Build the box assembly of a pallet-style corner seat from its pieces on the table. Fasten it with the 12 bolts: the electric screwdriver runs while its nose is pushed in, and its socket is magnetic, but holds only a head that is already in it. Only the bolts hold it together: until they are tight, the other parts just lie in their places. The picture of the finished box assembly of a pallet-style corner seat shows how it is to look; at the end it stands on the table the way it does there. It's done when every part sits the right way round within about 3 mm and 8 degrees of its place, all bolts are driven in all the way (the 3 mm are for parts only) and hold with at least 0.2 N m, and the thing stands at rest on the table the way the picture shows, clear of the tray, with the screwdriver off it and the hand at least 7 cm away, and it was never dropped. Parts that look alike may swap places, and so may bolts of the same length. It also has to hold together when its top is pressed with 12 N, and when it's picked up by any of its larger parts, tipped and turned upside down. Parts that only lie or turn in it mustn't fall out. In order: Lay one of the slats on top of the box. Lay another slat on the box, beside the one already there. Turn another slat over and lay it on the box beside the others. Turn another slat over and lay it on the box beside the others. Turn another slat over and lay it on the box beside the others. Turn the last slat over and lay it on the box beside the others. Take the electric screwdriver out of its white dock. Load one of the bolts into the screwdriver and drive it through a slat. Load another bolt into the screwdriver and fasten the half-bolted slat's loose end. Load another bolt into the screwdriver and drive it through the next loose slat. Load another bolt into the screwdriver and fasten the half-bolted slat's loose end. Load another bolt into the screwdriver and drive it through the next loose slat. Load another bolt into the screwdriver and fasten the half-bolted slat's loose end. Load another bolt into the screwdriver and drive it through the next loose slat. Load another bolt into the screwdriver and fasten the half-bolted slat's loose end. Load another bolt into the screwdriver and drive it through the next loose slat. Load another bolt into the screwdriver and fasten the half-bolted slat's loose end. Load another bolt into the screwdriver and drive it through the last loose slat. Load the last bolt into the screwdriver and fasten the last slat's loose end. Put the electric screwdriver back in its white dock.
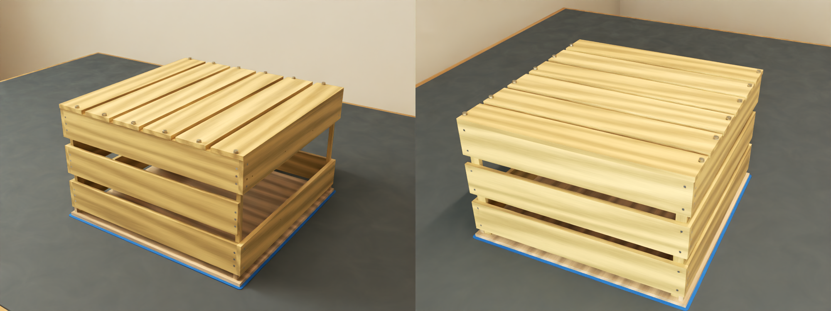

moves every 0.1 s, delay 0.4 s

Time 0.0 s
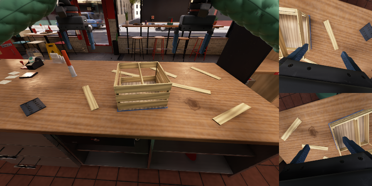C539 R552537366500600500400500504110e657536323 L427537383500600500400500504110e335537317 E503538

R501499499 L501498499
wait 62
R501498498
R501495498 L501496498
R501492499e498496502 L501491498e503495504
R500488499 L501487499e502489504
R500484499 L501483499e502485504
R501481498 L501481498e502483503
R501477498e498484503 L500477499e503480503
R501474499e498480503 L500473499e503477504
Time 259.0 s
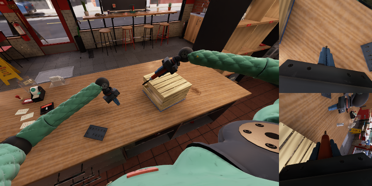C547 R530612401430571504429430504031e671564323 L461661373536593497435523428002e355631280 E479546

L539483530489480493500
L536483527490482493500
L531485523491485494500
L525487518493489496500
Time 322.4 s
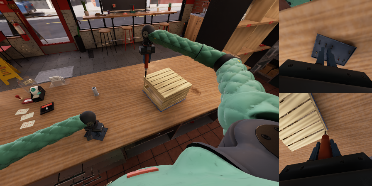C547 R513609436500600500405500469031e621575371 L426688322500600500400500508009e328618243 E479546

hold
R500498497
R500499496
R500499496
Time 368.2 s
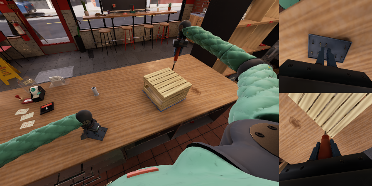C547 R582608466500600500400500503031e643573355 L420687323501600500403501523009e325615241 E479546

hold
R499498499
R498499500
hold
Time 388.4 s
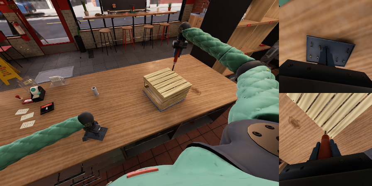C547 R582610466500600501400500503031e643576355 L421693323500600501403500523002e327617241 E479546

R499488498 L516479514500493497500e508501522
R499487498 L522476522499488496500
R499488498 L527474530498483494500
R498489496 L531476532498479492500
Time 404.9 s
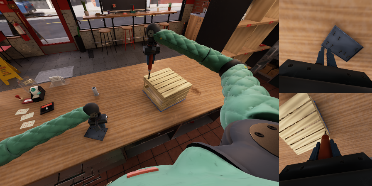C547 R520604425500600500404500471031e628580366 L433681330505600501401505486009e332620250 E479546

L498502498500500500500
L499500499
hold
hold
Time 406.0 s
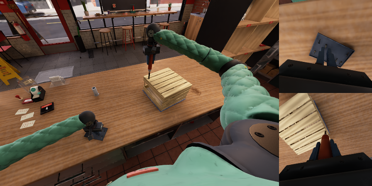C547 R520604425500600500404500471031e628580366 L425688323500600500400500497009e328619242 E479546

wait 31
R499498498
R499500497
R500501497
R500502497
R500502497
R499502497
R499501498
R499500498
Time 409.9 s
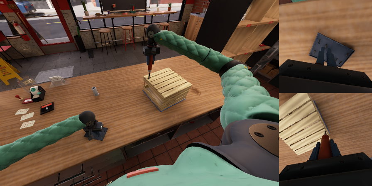C547 R520605425500600500404500471031e628580366 L425688323500600500400500497009e328619242 E479546

R500499498
R500499497
hold
R500498499
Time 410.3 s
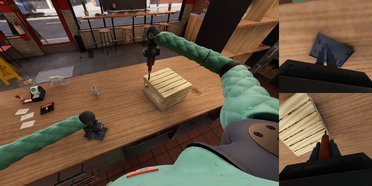C547 R520607424500600500404500471031e629581365 L425688323500600500400500497009e328619242 E479546

hold
R500498500
hold
R498497499
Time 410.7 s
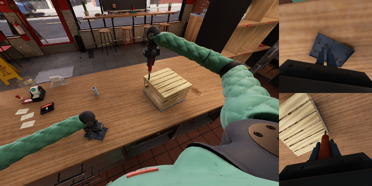C547 R520607424500600500404500471031e629581365 L425688323500600500400500497009e328619242 E479546

hold
R498497497
hold
R500498497
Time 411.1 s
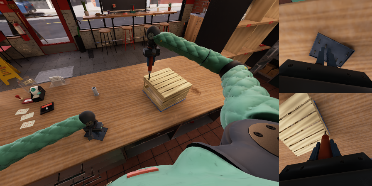C547 R520608424500600500404500471031e629581365 L425688323500600500400500497009e328619242 E479546

R501498497
R501498498
R500498499
R499498499
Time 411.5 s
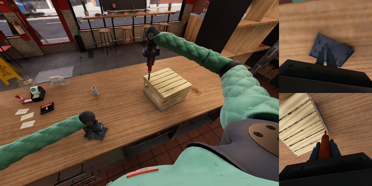C547 R520608424500600500404500471031e628581366 L425688323500600500400500497009e328619242 E479546

R498499499
hold
R499498499
R500498498
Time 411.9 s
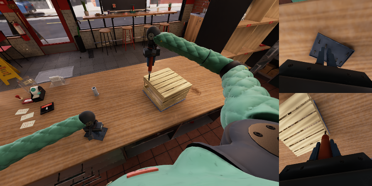C547 R520608424500600500404500471031e629581365 L425688323500600500400500497009e328619242 E479546

R500499498
hold
R499499499
hold
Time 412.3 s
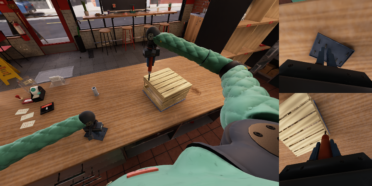C547 R520608424500600500404500471031e629581365 L425688323500600500400500497009e328619242 E479546

hold
hold
hold
hold
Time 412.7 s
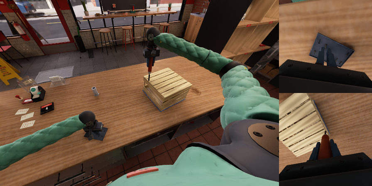C547 R520609424500600500404500471031e629582365 L425688323500600500400500497009e328619242 E479546

hold
Re493507503
R499498498
hold
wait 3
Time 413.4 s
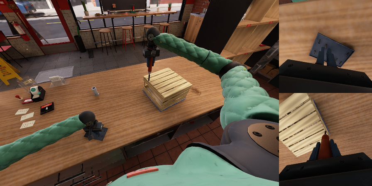C547 R520609424500600500404500471031e629582365 L425688323500600500400500497009e328618242 E479546

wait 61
R500499498
R499500498 L500501499e501499505
R499501498 L500503499
R499502499 L500504499
R500502499 L500505499
L499505499
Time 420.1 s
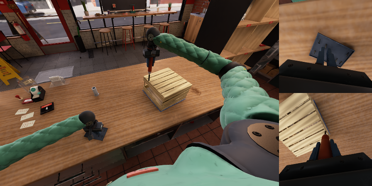C547 R520609424500600500404500471031e628583365 L425688323500600500400500497009e328619242 E479546

R499502498 L499505499
L500504499
L500503500
L500502500
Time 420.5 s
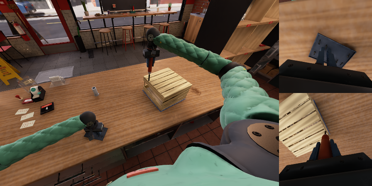C547 R520610425500600500404500471031e628583365 L425690323500600500400500497009e328619243 E479546

L500501499
L500500499
L499500499500500500491
hold
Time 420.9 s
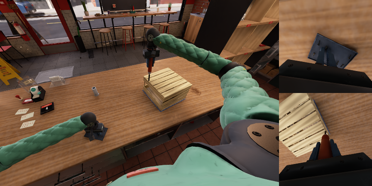C547 R520610424500600500404500471031e628583365 L425692323500600500400500497009e329620243 E479546

hold
hold
hold
hold
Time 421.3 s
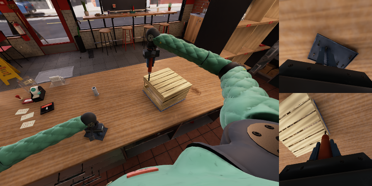C547 R520610425500600500404500471031e628583365 L425693323500600500400500497008e329620243 E479546

R500502499
hold
R499501498
hold
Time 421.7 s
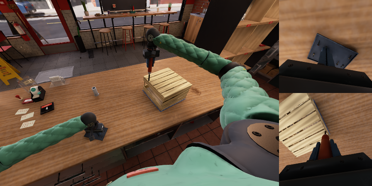C547 R520610425500600500404500471031e628583365 L425692323500600500400500497002e329620243 E479546

hold
hold
hold
hold
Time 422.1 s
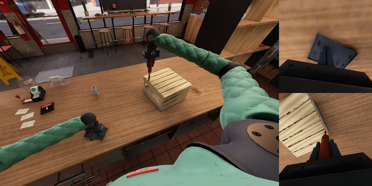C547 R520610425500600500404500471031e628583365 L425692323500600500400500497002e329620243 E479546

hold
hold
hold
hold
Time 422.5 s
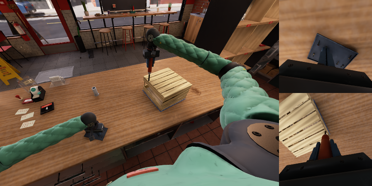C547 R520610425500600500404500471031e628583365 L425692323500600500400500497002e329620243 E479546

hold
hold
R500501498
hold
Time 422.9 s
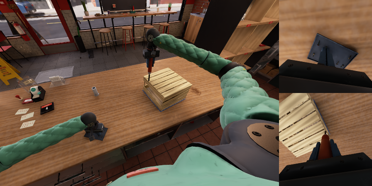C547 R520610424500600500404500471031e628583365 L425692323500600500400500497002e329620243 E479546

R499501499
R499501499
hold
hold
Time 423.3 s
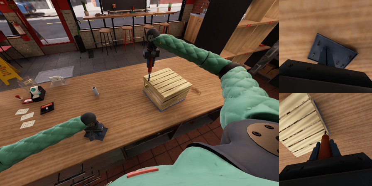C547 R520610424500600500404500471031e629583365 L425692323500600500400500497002e329620243 E479546

R499501498
hold
hold
hold
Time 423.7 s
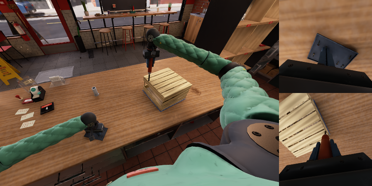C547 R520610425500600500404500471031e628583365 L425692323500600500400500497002e329620243 E479546

hold
hold
hold
R499501498
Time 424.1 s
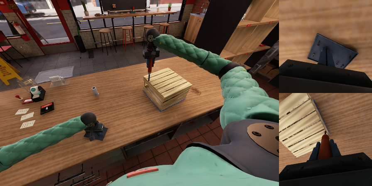C547 R520611425500600500404500471031e628583365 L425692323500600500400500497002e329620243 E479546

hold
R500501498
R500501499
hold
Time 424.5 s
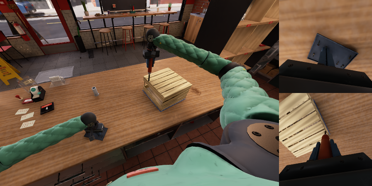C547 R520611424500600500404500471031e628583365 L425692323500600500400500497002e329620243 E479546

R499501498
R499501498
hold
hold
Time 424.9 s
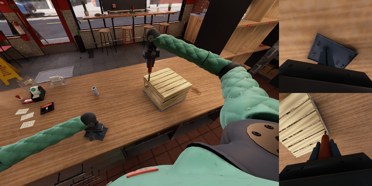C547 R520611425500600500404500471031e629583365 L425692323500600500400500497002e329620243 E479546

hold
R499501498
hold
hold
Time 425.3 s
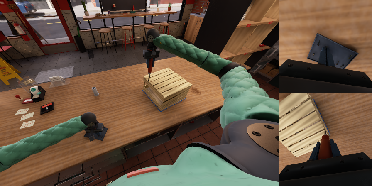C547 R520611424500600500404500471031e629583365 L425692323500600500400500497002e329620243 E479546

hold
hold
hold
R499502499
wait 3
R499500498
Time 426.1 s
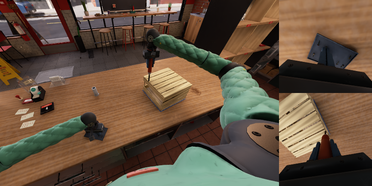C547 R520611424500600500404500471031e628583365 L425692323500600500400500497002e329620243 E479546

R499498498
R500498498
R500498498
hold
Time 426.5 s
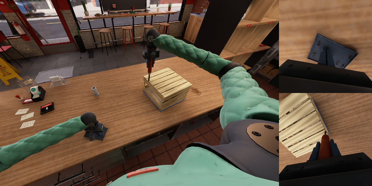C547 R520611425500600500404500471031e628583365 L425693323500600500400500497002e329620243 E479546

hold
R499499498
hold
hold
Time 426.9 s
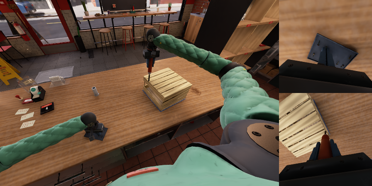C547 R520610424500600500404500471031e629583365 L425692323500600500400500497002e329620243 E479546

hold
hold
hold
hold
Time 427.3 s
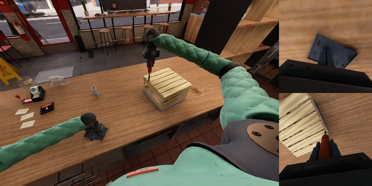C547 R520610424500600500404500471031e629583365 L425692323500600500400500497002e329620243 E479546

hold
hold
hold
hold
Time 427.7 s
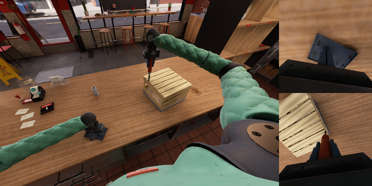C547 R520610424500600500404500471031e629583365 L425692323500600500400500497002e329620243 E479546

hold
hold
hold
hold
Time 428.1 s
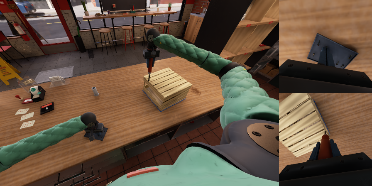C547 R520610424500600500404500471031e629583365 L425692323500600500400500497002e329620243 E479546

hold
hold
hold
hold
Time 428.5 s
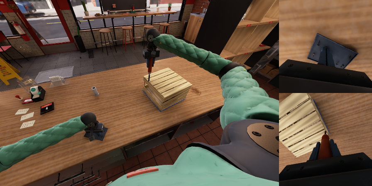C547 R520610424500600500404500471031e629583365 L425692323500600500400500497002e329620243 E479546

hold
hold
hold
hold
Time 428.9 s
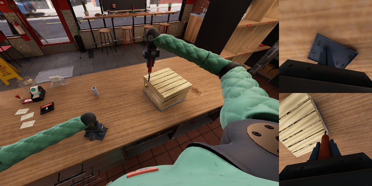C547 R520610424500600500404500471031e629583365 L425692323500600500400500497002e329620243 E479546

hold
hold
hold
hold
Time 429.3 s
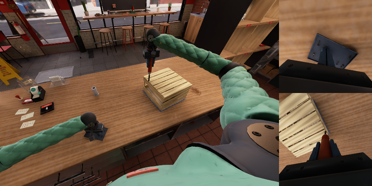C547 R520610424500600500404500471031e629583365 L425692323500600500400500497002e329620243 E479546

hold
hold
hold
hold
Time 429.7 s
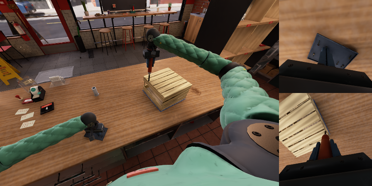C547 R520610424500600500404500471031e629583365 L425692323500600500400500497002e329620243 E479546

hold
hold
hold
hold
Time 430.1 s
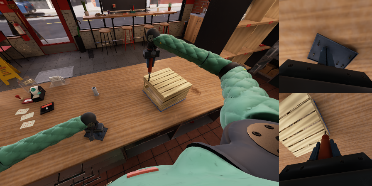C547 R520610424500600500404500471031e629583365 L425692323500600500400500497002e329620243 E479546

hold
hold
hold
hold
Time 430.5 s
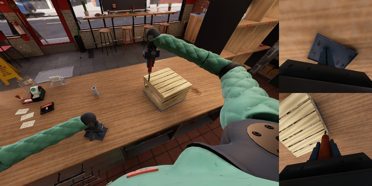C547 R520610424500600500404500471031e629583365 L425692323500600500400500497002e329620243 E479546

hold
hold
hold
hold
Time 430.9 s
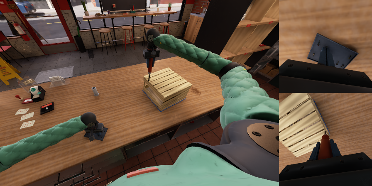C547 R520610424500600500404500471031e629583365 L425692323500600500400500497002e329620243 E479546

hold
hold
L500499499
R499497499 L502495501
